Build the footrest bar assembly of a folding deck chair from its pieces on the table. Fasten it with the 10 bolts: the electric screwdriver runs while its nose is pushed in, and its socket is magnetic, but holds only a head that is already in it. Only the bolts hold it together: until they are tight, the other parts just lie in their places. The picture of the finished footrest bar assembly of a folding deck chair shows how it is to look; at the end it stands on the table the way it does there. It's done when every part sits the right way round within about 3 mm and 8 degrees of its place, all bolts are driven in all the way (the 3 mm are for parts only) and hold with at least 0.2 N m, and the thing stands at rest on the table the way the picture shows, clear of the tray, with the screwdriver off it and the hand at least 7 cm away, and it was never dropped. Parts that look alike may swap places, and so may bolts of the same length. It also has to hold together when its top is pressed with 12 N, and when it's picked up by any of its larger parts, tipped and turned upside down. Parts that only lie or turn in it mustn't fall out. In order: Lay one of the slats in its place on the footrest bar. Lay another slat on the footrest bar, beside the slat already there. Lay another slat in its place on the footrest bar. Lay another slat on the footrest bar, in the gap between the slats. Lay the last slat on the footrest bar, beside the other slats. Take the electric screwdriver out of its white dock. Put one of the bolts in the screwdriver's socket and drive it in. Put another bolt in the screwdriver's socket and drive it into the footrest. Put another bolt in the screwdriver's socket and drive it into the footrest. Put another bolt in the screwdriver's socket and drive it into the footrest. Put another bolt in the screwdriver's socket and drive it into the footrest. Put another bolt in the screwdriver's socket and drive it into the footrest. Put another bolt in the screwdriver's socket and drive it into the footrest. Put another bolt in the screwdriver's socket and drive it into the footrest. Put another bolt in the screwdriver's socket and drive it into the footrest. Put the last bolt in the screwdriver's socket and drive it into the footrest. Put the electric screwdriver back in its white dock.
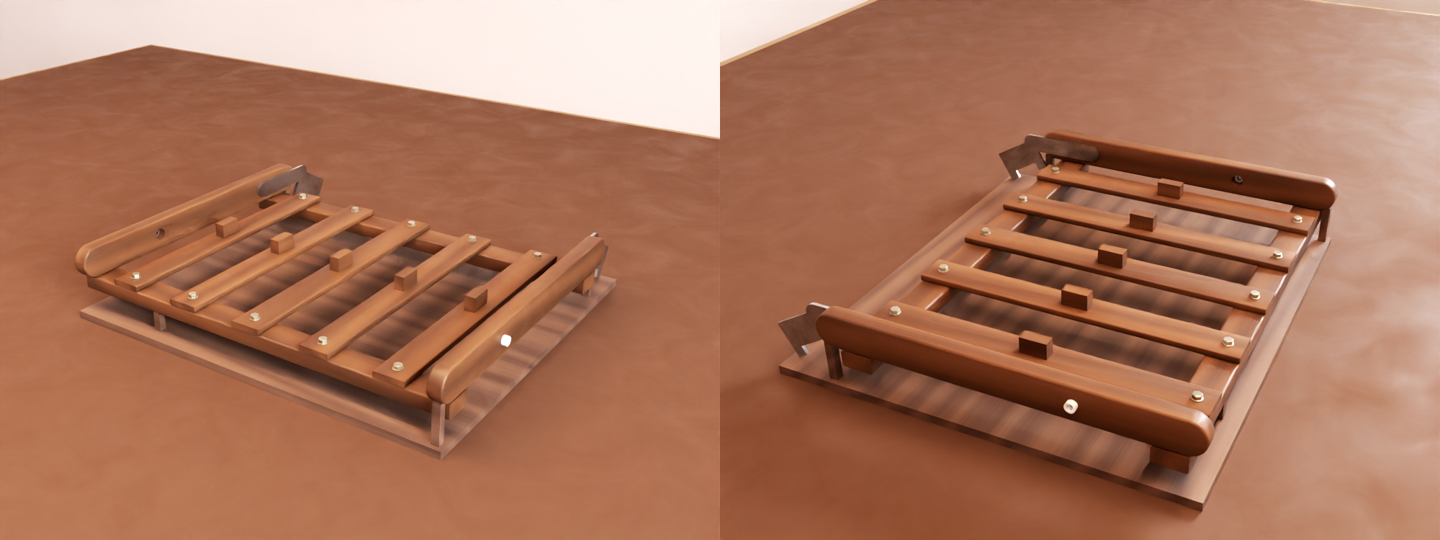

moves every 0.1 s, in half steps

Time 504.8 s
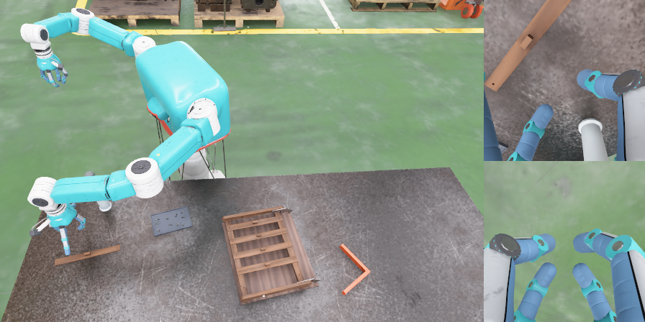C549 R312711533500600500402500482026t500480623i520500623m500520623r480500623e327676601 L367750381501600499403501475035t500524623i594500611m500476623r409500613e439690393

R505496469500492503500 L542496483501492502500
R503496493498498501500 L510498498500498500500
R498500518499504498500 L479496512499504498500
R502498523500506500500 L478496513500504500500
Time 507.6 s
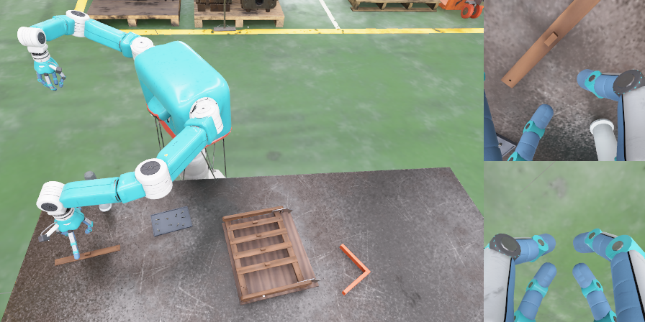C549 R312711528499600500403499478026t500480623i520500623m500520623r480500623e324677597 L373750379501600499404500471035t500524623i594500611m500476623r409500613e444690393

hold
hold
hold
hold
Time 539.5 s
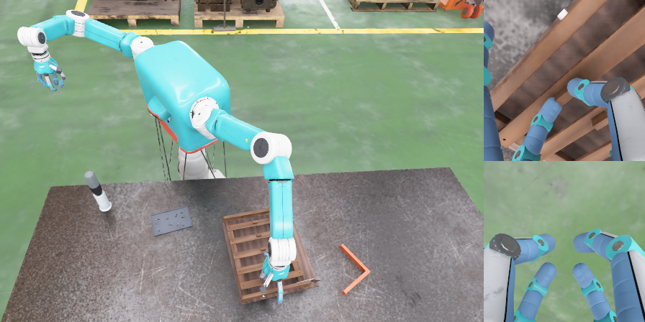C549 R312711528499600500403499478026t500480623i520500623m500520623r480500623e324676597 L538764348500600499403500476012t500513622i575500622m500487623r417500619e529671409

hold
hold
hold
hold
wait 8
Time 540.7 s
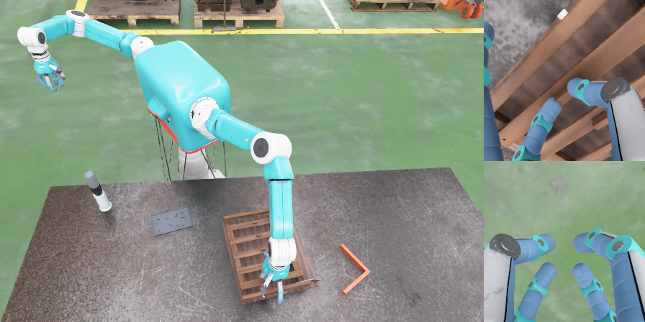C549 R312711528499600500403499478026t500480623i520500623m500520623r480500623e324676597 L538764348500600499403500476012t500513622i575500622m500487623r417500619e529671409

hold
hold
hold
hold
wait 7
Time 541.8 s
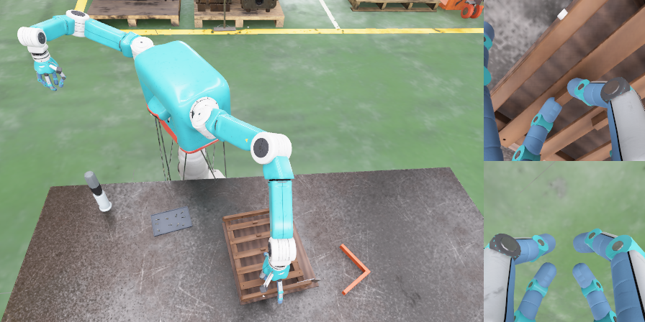C549 R312711528499600500403499478026t500480623i520500623m500520623r480500623e324676597 L538764348500600499403500476012t500513622i575500622m500487623r417500619e529671409

hold
hold
hold
hold
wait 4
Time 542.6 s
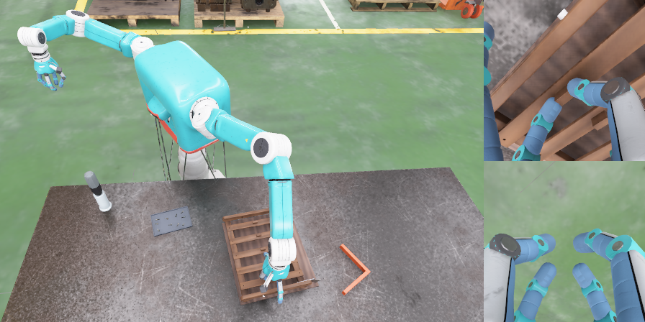C549 R312711528499600500403499478026t500480623i520500623m500520623r480500623e324676597 L538764348500600499403500476012t500513622i575500622m500487623r417500619e529671409

hold
hold
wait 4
L500498500
L500500497
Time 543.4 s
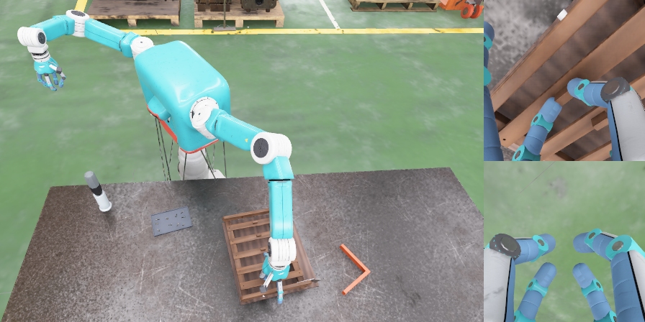C549 R312711528499600500403499478026t500480623i520500623m500520623r480500623e324676597 L538764348500600499403499476012t500513622i575500622m500487623r417500619e529671409

L502504496500502497500
L500504497
L499504498
L502502499
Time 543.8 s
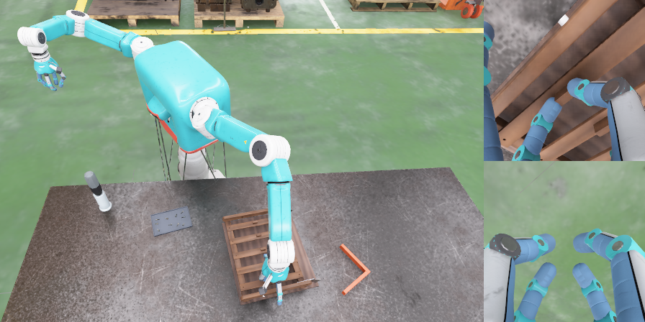C549 R312711528499600500403499478026t500480623i520500623m500520623r480500623e324676597 L538766347501600499403501477012t500513622i575500622m500487623r417500619e528672408

L503500500
L503500500
hold
Lm500517490
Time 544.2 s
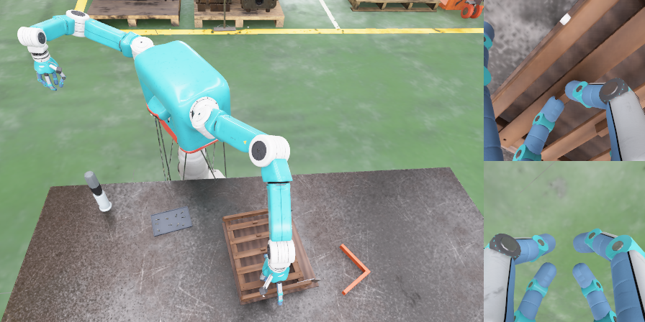C549 R312711528499600500403499478026t500480623i520500623m500520623r480500623e324676597 L538766347501600499403501477006t500510621i575500622m500490622r417500619e528672408

hold
L498504501
hold
hold
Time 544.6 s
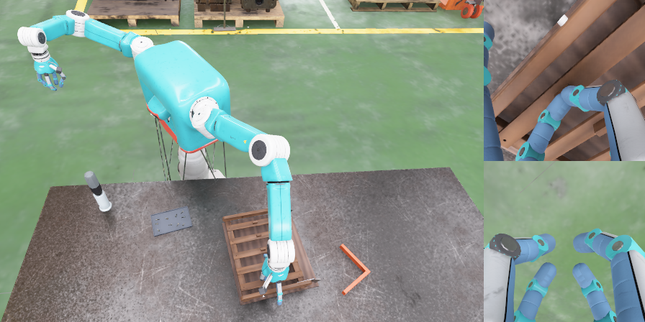C549 R312711528499600500403499478026t500480623i520500623m500520623r480500623e324676597 L537765347501600499403500477000t500506619i575500622m500500616r417500619e528672408

R502496499 Lt500495498m500507496
hold
Lt500494497
Lt500492496
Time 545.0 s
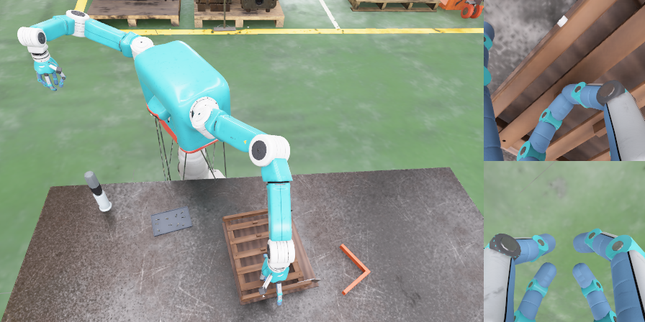C549 R312711528499600500403499478026t500480623i520500623m500520623r480500623e324676597 L537765347501600499403500477000t500507620i575500622m500502615r417500619e528672408

Lt500492496m500506497
hold
hold
hold
hold
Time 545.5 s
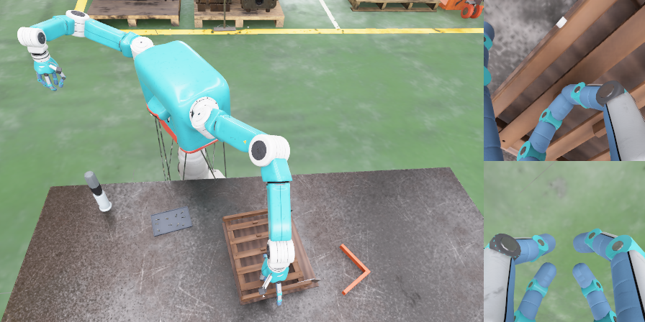C549 R312711529499600500403499478026t500480623i520500623m500520623r480500623e324677597 L537765347501600498403500477000t500506620i575500622m500502616r417500619e528672408

hold
hold
Lt500492496
hold
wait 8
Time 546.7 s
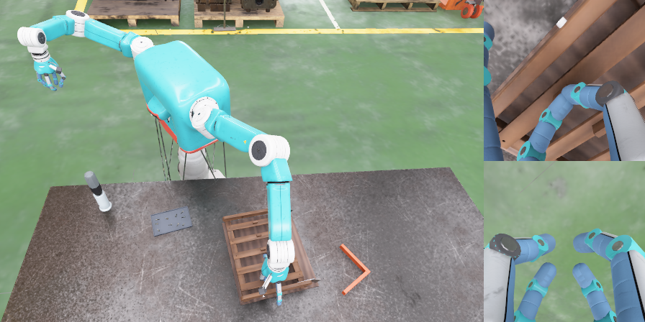C549 R312711528499600500403499478026t500480623i520500623m500520623r480500623e324676597 L537765347501600498403500477000t500506620i575500622m500502616r417500619e528672408

hold
hold
hold
hold
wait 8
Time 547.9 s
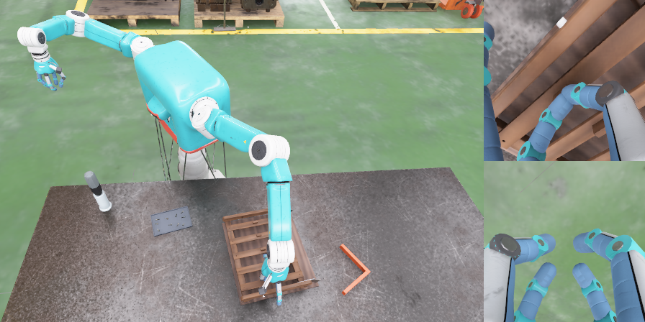C549 R312711528499600500403499478026t500480623i520500623m500520623r480500623e324676597 L537765347501600498403500477000t500506620i575500622m500502616r417500619e528672408

hold
hold
hold
hold
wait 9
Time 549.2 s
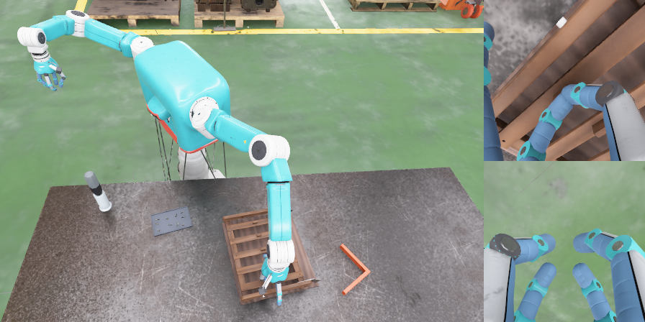C549 R312711528499600500403499478026t500480623i520500623m500520623r480500623e324676597 L537765347501600498403500477000t500506620i575500622m500502616r417500619e528672408

hold
hold
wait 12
Lt500493496i501500500r498500498
Lt500499499i507500496m500498502r494500496
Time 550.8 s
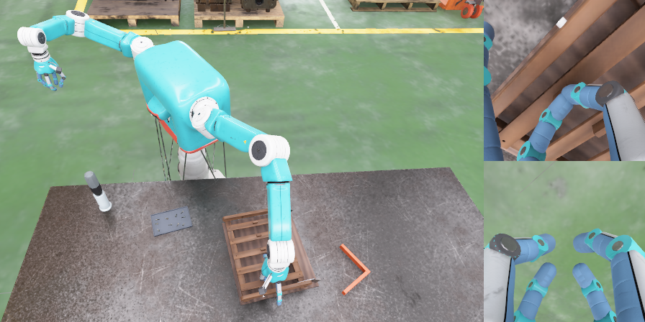C549 R312711528499600500403499478026t500480623i520500623m500520623r480500623e324676597 L537765347501600498403500477000t500506620i576500622m500502616r417500619e528672408

Lt500509502i512500494m500485506r493500495
Lt500514503i515500491m500478507r488500491
Lt500512503i513500491m500480507r491500493
Li507500495m500483506
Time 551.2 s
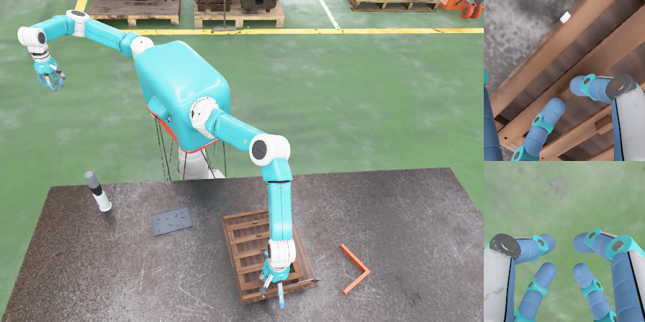C549 R312711529499600500403499478026t500480623i520500623m500520623r480500623e324676597 L538765348501600499403501477017t500518622i590500614m500487620r408500613e529672408

hold
Li503500497m500497501r497500497
L502494499i504500496r498500498
L502488499
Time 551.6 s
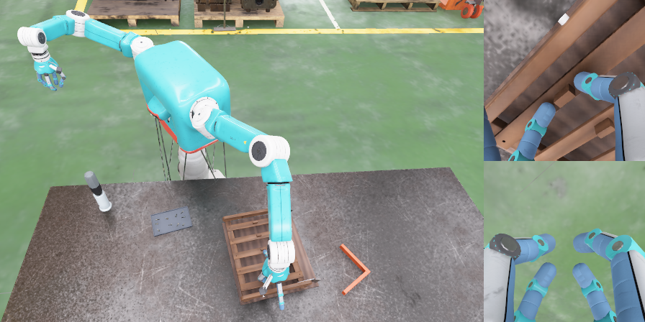C549 R312711528499600500403499478026t500480623i520500623m500520623r480500623e324676597 L538766347501600499403501477029t500521623i594500611m500479623r406500610e528672407

L502476499r497500497
L500464500r497500497
L498460501m500501500
L498470501r498500498
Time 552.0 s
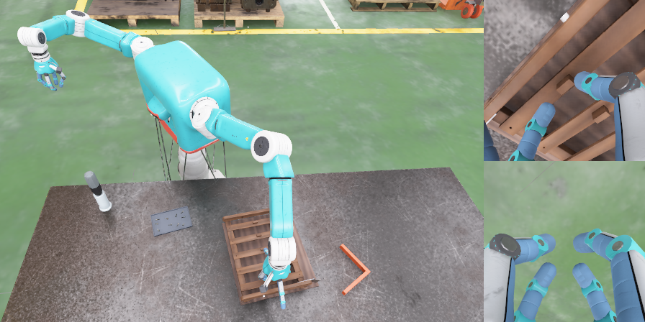C549 R312711528499600500403499478026t500480623i520500623m500520623r480500623e324676597 L538760347501600499403501477029t500521623i596500608m500479624r406500610e530670410

L500480500e509500509
hold
hold
hold
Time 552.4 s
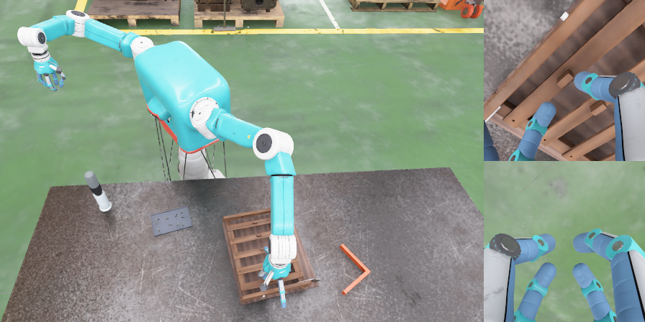C549 R312711528499600500403499478026t500480623i520500623m500520623r480500623e324677597 L538758347501600499403501477028t500521623i596500608m500479624r406500611e531670411

hold
Lr498500498
hold
hold
hold
Lr498500498
hold
hold
Lr498500498
Lr496500496
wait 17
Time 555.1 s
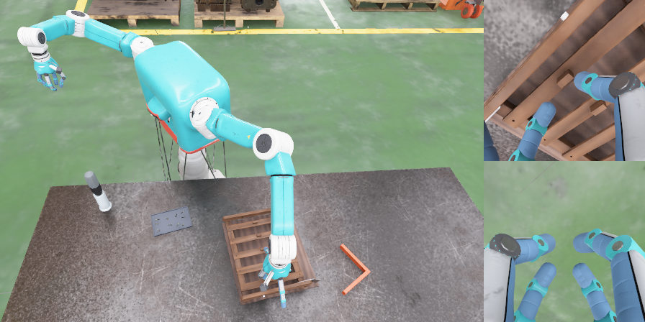C549 R312711528499600500403499478026t500480623i520500623m500520623r480500623e324677597 L538758347501600499403501477028t500521623i596500608m500479624r408500612e531670411

hold
hold
hold
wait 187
L501492502
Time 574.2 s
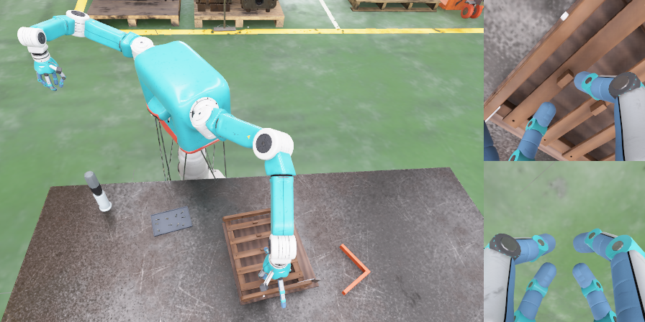C549 R312711528499600500403499478026t500480623i520500623m500520623r480500623e324677597 L538758347501600499403501477028t500521623i596500608m500479624r408500612e531670411

L500486500
L494476502503500500500
L483466507505500504500
L463462516507502507500t500508500m500491500
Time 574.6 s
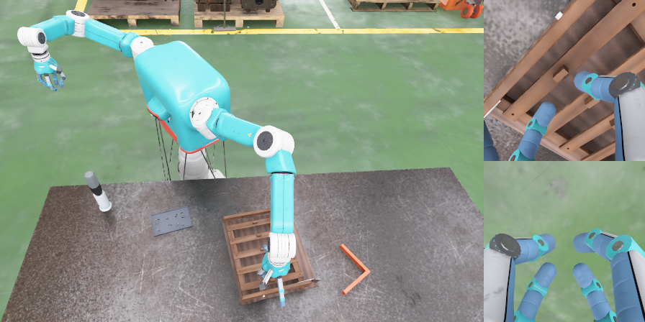C549 R312711528499600500403499478026t500480623i520500623m500520623r480500623e324677597 L536753348500600501403500477028t500521623i596500608m500479624r408500612e532669413

L445462526512504511500t500517500m500483500
L430468532518504515500t500524500m500476500
L418474536520504518500t500526499m500473499
L412478538521506519500t500521499m500477499
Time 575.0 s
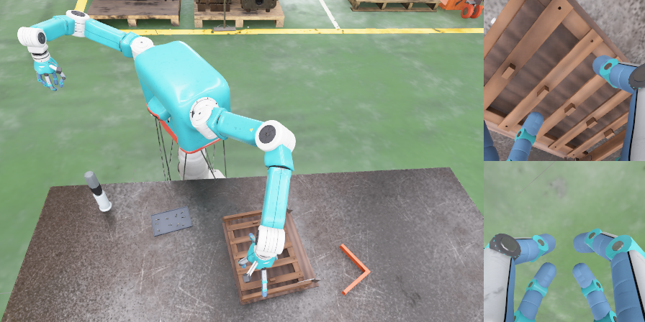C549 R312711528499600500403499478026t500480623i520500623m500520623r480500623e324677597 L520747354490599512402493479073t500544624i596500608m500458624r408500612e533667415

L410478539521506519500
L410478539521506519500
L411480540521504519500
L409480541519504521500
